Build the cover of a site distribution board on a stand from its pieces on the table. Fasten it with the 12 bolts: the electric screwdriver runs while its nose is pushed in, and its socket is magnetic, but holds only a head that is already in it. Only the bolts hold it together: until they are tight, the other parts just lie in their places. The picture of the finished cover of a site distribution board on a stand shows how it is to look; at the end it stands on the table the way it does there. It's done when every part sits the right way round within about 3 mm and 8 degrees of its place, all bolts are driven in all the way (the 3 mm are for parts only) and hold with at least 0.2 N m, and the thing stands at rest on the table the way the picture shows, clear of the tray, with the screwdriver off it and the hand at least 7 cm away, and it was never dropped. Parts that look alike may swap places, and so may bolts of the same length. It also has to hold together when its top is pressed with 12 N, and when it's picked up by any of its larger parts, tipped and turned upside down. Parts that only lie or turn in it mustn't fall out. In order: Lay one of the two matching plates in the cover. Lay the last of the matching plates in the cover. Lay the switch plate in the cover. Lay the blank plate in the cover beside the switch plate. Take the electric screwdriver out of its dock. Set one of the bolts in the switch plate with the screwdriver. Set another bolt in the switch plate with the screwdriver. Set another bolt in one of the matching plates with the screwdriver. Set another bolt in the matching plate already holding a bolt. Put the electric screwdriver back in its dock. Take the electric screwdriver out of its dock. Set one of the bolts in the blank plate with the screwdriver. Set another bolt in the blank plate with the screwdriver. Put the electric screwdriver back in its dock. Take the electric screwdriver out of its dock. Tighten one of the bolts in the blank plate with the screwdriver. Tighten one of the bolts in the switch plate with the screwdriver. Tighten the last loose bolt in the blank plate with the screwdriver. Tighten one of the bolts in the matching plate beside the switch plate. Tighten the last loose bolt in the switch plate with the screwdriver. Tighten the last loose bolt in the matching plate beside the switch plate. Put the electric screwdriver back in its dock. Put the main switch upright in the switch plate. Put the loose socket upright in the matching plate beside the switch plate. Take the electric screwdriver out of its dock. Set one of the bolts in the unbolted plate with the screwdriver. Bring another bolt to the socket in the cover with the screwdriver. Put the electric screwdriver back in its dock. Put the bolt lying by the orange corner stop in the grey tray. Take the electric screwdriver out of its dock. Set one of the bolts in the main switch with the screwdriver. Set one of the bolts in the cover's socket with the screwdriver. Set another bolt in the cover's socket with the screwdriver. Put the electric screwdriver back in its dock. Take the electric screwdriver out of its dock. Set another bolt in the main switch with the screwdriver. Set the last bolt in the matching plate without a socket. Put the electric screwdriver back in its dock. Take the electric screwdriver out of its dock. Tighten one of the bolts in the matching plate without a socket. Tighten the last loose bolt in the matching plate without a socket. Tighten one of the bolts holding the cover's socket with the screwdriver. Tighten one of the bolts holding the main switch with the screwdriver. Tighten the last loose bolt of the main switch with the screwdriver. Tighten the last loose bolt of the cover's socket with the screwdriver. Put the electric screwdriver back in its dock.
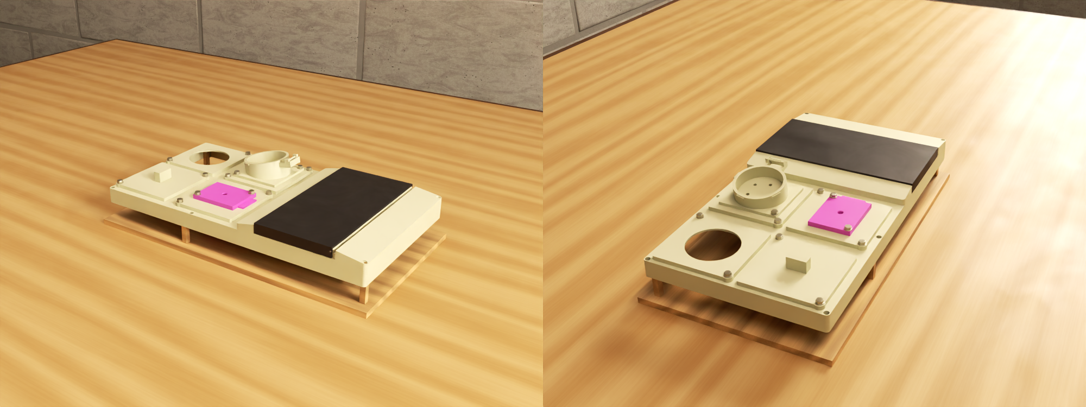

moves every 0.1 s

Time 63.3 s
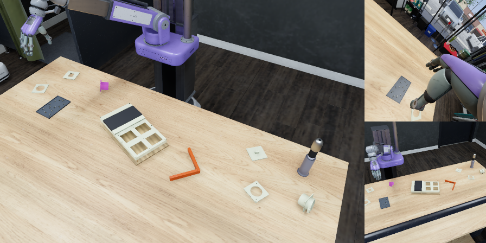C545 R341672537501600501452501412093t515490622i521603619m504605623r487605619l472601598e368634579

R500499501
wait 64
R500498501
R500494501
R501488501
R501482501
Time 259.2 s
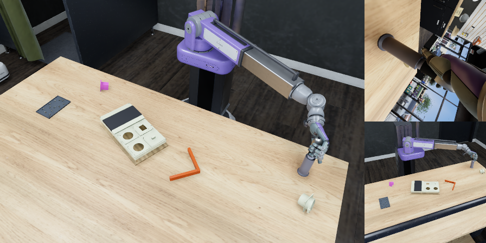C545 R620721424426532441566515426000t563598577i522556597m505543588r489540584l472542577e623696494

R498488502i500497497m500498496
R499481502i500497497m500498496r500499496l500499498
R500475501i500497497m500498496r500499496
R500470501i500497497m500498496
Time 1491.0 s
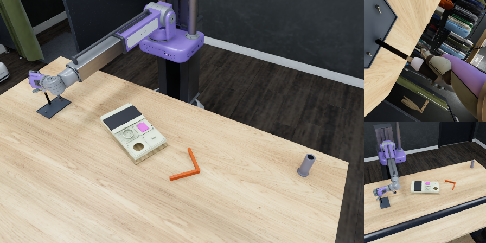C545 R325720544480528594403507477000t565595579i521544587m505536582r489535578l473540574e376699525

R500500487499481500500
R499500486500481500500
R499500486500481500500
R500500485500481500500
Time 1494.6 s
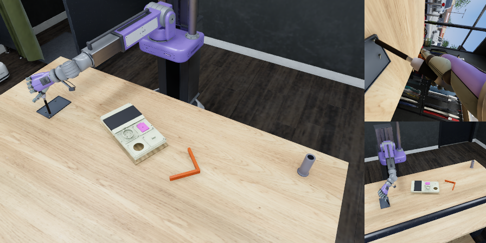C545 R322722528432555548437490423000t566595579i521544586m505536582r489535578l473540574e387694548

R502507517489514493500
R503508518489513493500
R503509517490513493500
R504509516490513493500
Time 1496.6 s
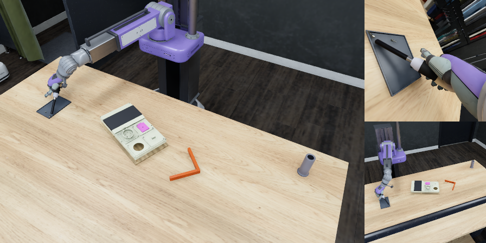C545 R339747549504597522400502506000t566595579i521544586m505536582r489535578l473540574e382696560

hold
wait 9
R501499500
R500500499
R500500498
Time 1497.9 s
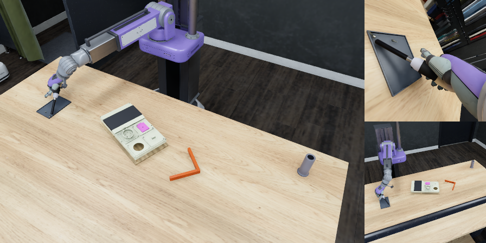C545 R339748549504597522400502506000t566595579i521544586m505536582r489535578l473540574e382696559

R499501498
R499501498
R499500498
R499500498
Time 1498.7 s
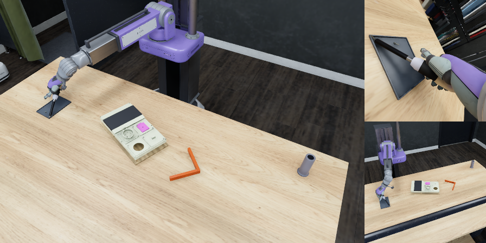C545 R340749547504598518401502510000t566595579i521544586m505536582r489535578l473540574e382698558

R512509498496509501500
R511510497495509501500
R509511498494507501500
R506511498495504501500
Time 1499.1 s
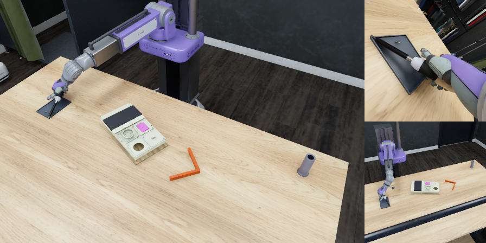C545 R344754545503600508402501522000t565596578i521544586m505536582r489535578l473540574e386701558

R503509499497502501500
R501506500499500500500
R500505500500499500500
R500504500500499500500
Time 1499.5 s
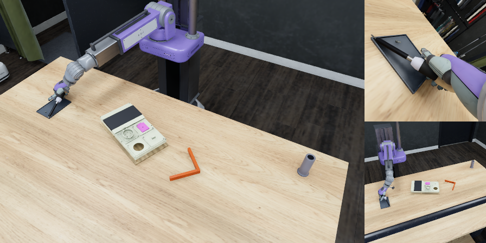C545 R344756545501600502403501523000t565596578i521544586m505536582r489535578l473540574e388703560

R500504500
R501504500501500499500
R501502500
R500500501504499499500
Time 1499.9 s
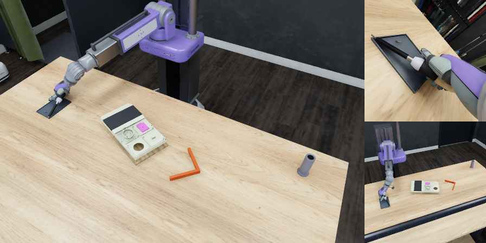C545 R344757544501600500403501524000t565596578i521544586m505536582r489535578l473540574e388704561

hold
hold
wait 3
R500497502
R500492504505499499500
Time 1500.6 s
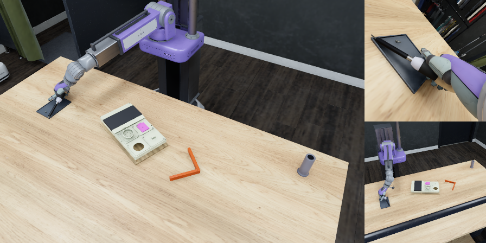C545 R344756545501600501403501523000t565596578i521544586m505536582r489535578l473540574e388703561

R499490504506499499500
R499489503506499498500
R498489504506499498500
R497488505506498499500
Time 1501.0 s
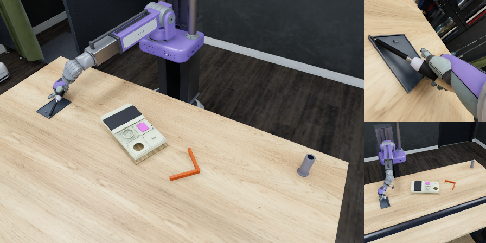C545 R344752546503600509403501522000t565595579i521544586m505536582r489535578l473540574e387700559

R495483506507496498500
R495478507509494498500
R496480506508495498500
R497485505506497499500
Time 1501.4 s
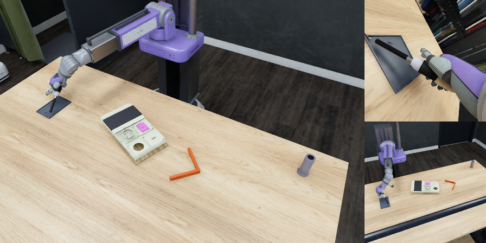C545 R342745549505598520401502516000t565595579i521544586m505536582r489535578l473540574e384694558

R498492503503498499500
R500496501501499500500
hold
hold
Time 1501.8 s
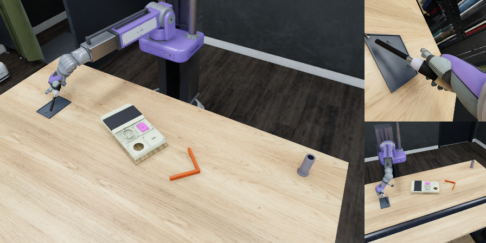C545 R342743550505597524401502514000t565595579i521544586m505536582r489535578l473540574e384693557

hold
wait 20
R499497501501499501500
R497495500502496502500
R494492499504492503500
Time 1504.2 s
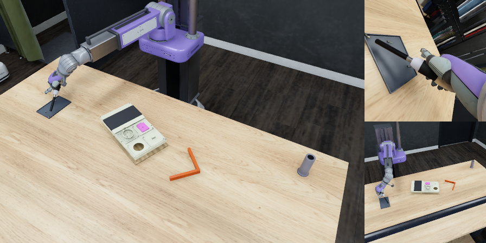C545 R341742550502597526401500510000t565595579i521544586m505536582r489535578l473540574e384693557

R492489499506489505500
R491488499507487507500
R491488498508486507500
R490488496508486507500
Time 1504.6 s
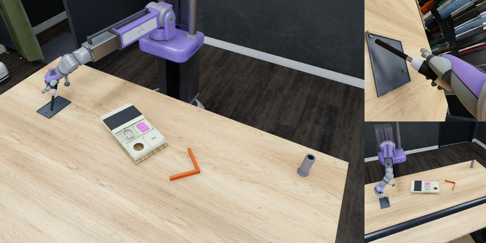C545 R336738549488592536401491490000t565595579i521544586m505536582r489535578l473540574e385692557

R490488495508486507500
R490488495508485507500
R491487494508485507500
R492488492507486507500
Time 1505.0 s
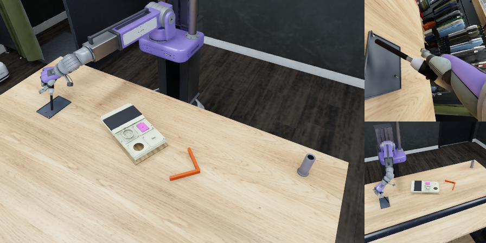C545 R331733546471585543407484468000t565595579i521544586m505536582r489535578l473540574e387692557

R493488491507486508500
R494489491508485508500
R495489490508485507500
R495489490508486507500
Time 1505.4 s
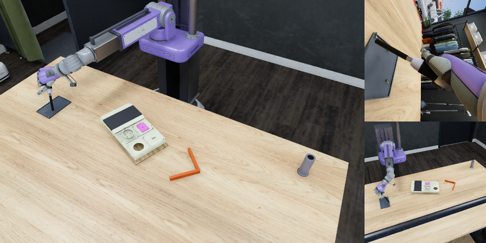C545 R328728541452576544418480446000t565595579i521544586m505536582r489535578l473540574e389693557

R497489490507486507500
R498489489507485507500
R499490488508485507500
R500491488508486507500
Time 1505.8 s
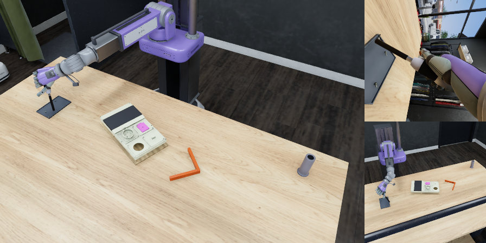C545 R326724536436565541434480428000t565595579i521544586m505536582r489535578l473540574e391693558

R501491487507486506500
R501491486508485506500
R502492485508485507500
R503492485508485507500
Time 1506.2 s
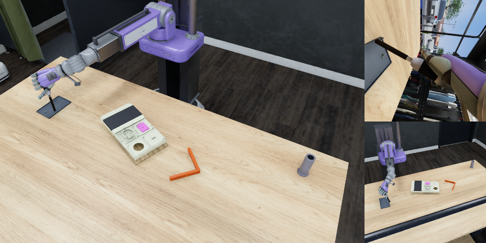C545 R326720529422553533453485413000t565595579i521544586m505536582r489535578l473540574e392694559

R504493485507486507500
R505493485507486506500
R506494485508485506500
R506495486508485507500
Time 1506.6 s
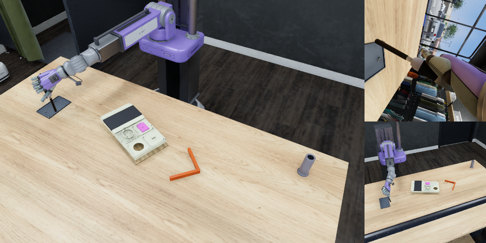C545 R328718522411541521474492404000t565595579i521544586m505536582r489535578l473540574e393695559

R507497486508486507500
R508498486508486506500
R509498487507486505500
R508498491505488504500
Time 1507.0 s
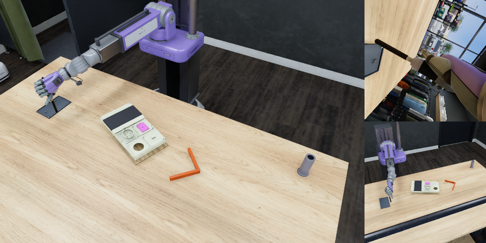C545 R331717515405531506494502400000t565595579i521544586m505536582r489535578l473540574e394696560

R505499494504492503500
R503499497502496502500
hold
hold
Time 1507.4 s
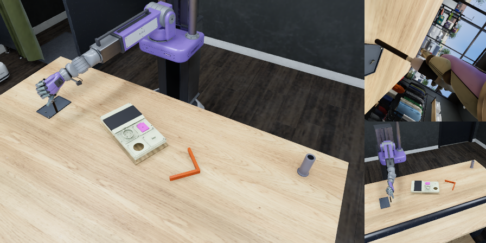C545 R332717513404528502499505400000t565595579i521544586m505536582r489535578l473540574e395697561

R500499501500500499500
hold
hold
R500498501500500499500
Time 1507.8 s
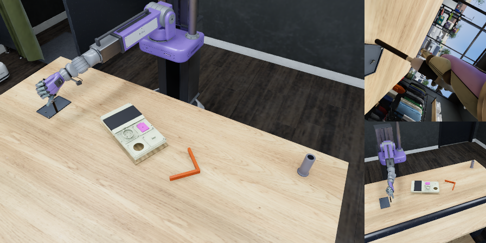C545 R332717513404528502499505400000t565595579i521544586m505536582r489535578l473540574e394697561

hold
hold
hold
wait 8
R498499497
